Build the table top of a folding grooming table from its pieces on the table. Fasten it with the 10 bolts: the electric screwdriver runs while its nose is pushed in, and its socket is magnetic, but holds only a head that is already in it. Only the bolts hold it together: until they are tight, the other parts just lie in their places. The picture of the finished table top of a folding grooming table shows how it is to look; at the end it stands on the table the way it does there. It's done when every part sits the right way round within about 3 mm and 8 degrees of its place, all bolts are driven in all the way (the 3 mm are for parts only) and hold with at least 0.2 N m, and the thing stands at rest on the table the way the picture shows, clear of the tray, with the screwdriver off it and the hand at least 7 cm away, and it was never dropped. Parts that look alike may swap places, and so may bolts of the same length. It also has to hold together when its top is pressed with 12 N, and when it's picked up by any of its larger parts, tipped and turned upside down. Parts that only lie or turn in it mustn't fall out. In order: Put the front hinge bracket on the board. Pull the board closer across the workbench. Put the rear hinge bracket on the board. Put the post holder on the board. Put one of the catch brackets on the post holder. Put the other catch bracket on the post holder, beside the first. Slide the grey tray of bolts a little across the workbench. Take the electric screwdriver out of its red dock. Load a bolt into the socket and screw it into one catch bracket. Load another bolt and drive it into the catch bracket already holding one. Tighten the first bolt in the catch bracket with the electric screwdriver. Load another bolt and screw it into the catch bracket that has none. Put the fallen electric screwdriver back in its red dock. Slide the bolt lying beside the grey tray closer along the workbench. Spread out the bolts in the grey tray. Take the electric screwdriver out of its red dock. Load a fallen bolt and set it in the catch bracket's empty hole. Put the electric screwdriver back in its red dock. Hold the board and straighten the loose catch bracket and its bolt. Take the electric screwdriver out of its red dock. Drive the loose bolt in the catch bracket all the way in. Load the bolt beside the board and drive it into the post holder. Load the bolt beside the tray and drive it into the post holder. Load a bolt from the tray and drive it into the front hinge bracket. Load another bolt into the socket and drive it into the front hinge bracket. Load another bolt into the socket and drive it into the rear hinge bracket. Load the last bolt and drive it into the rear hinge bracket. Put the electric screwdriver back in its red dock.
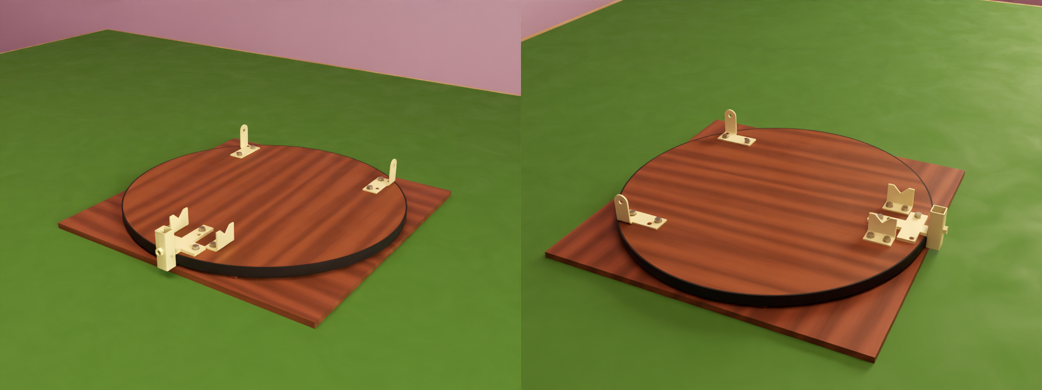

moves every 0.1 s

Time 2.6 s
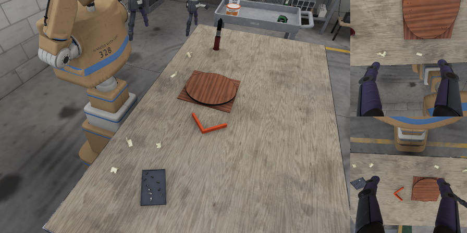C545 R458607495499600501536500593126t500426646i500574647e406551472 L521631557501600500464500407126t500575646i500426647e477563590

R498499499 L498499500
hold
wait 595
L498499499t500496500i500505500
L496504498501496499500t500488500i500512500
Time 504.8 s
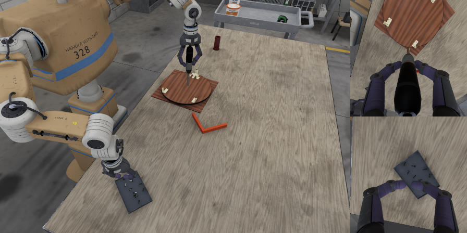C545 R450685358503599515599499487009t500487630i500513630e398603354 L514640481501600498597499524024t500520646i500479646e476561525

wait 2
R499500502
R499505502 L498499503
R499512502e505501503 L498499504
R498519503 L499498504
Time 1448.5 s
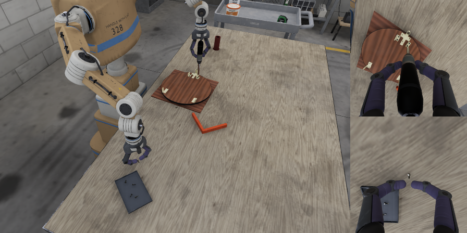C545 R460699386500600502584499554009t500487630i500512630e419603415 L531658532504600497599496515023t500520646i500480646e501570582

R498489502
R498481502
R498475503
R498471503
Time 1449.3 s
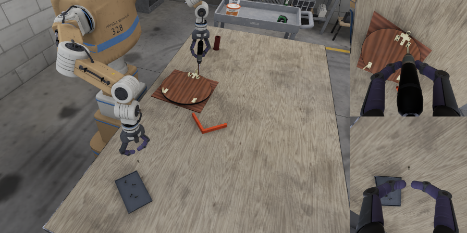C545 R460682386501600501584499554009t500487630i500512630e415593413 L531658532504600497599496515023t500520646i500480646e501570582

R499495502
hold
hold
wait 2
Rt500498502i500502502
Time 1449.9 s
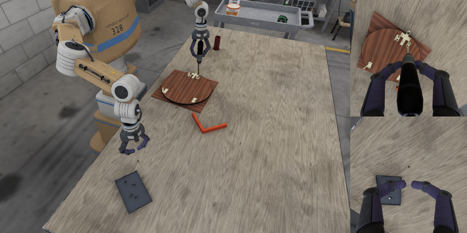C545 R460681386500600502584499554009t500487630i500513630e415593413 L531658532504600497599496515023t500520646i500480646e501570582

Rt500487511i500513511
Rt500467517i500535518
Rt500450514i500547515
Rt500457506i500544506
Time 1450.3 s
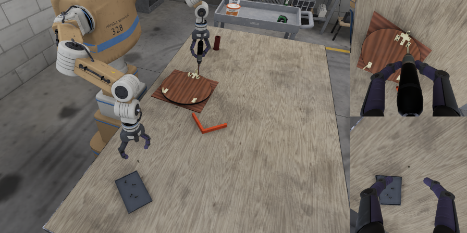C545 R460681386500600502584499554087t500446649i500550649e415593413 L531658532504600497599496515023t500520646i500480646e501570582

Rt500474499
Rt500486497i500517497
hold
Rt500497500
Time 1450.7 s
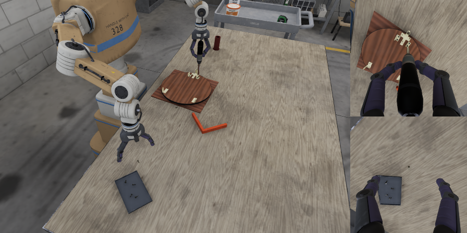C545 R460681386500600502584499554126t500426646i500573647e415593413 L531658532504600497599496515023t500520646i500480646e501570582

Rt500499500
hold
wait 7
R500498503500498500500t500505500i500495500 L499496502
R502497508499492500500 L499492502
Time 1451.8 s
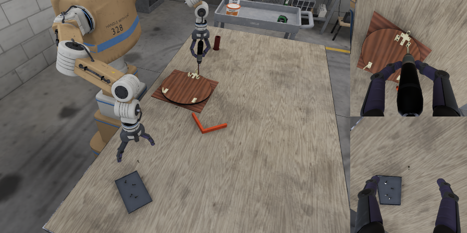C545 R460681386500600502583499555126t500427646i500573647e415593413 L531658532504600497599496515023t500520646i500480646e501569582

R505497515499484500500t500505500i500495500 L499486503
R510497523498475500500t500504500i500495500 L499480506500499500500
R513497530497468499500i500495500 L499477512500497500500
R515497535497462499500t500503500i500495500 L499477522500494500500
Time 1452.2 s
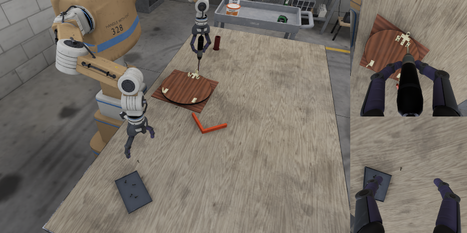C545 R465681395501600498559501580115t500433646i500565647e415591413 L532651535504600497598496517023t500520646i500480646e500565584

R516497537497459500500t500503500i500496500 L499478532500492500500
R517497538497457500500i500496500 L499481540500489500500
R517498537497457500500t500503500i500496500e517492509 L498484544500488501500
R517498536496458500500t500503500i500496500 L498485546500487501500
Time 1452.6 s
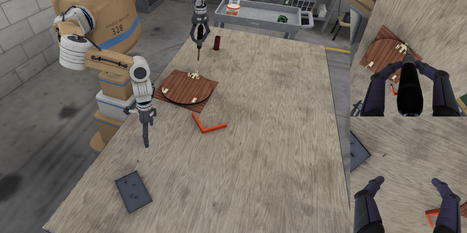C545 R471680409503600495507505600108t500436646i500561647e419588415 L531644548505600497595496530023t500520646i500480646e501559600

R516498537496459501500t500503500i500496500 L497486544500488501500
R515498538496458501500t500503500i500496500 L498488538500490501500
R515498538496457501500t500503500i500495500 L499492528500492500500
R516499538496457501500t500503500i500495500 L499494516501495500500
